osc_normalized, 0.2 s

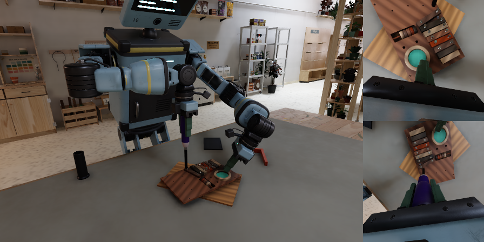R 434 -51 197, 0 0 -100, 100 -10 0, 34. L 533 73 44, -34 -41 -84, -76 64 0, 0. Base. Camera 1022 -445 472, -80 51 -31, 55 83 -3

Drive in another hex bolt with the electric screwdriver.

[-0.016, -0.004, 0.004, 0.000, -0.001, -0.098, 0.63, 0.000, 0.000, 0.000, 0.000, 0.000, 0.000, 1.00, 0.000, 0.000, 0.000]
